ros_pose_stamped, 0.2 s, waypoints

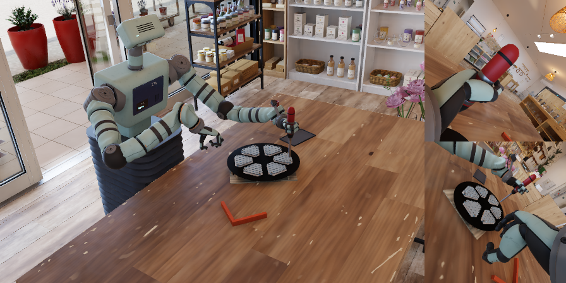R 504 -59 165, 0 0 -100, 64 77 0, 18, tips 14 18 91, 14 60 92, 5 36 62. L 718 142 205, 17 -98 4, -98 -17 -2, 0, tips 30 -55 86, 17 -30 60, 5 -29 59. Base. Camera 1446 -1197 1007, -56 68 -48, 79 60 -7
right_pose: {position: {x: 0.5035, y: -0.0588, z: 0.1653}, orientation: {x: 0.340, y: 0.941, z: 0.002, w: 0.000}}
right_gripper: {position: 0.0179}
right_thumb: {thumb_x: 0.0138, thumb_y: 0.0179, thumb_z: 0.0907}
right_index: {index_x: 0.0141, index_y: 0.0603, index_z: 0.0918}
right_middle: {middle_x: 0.0054, middle_y: 0.0365, middle_z: 0.0624}
left_pose: {position: {x: 0.7183, y: 0.1423, z: 0.2051}, orientation: {x: 0.526, y: -0.451, z: 0.556, w: 0.459}}
left_gripper: {position: 0.0000}
left_thumb: {thumb_x: 0.0301, thumb_y: -0.0546, thumb_z: 0.0860}
left_index: {index_x: 0.0166, index_y: -0.0300, index_z: 0.0596}
left_middle: {middle_x: 0.0047, middle_y: -0.0290, middle_z: 0.0589}
base: {forward: 0.0000, left: 0.0000, turn_left: 0.000}

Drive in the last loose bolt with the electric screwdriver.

right_pose: {position: {x: 0.5035, y: -0.0589, z: 0.1654}, orientation: {x: 0.340, y: 0.941, z: 0.001, w: 0.000}}
right_gripper: {position: 0.0182}
right_thumb: {thumb_x: 0.0135, thumb_y: 0.0176, thumb_z: 0.0905}
right_middle: {middle_x: 0.0054, middle_y: 0.0365, middle_z: 0.0625}
left_pose: {position: {x: 0.7189, y: 0.1426, z: 0.2041}, orientation: {x: 0.527, y: -0.452, z: 0.555, w: 0.458}}
left_thumb: {thumb_x: 0.0281, thumb_y: -0.0586, thumb_z: 0.0830}
left_index: {index_x: 0.0177, index_y: -0.0380, index_z: 0.0456}
left_middle: {middle_x: 0.0047, middle_y: -0.0380, middle_z: 0.0479}
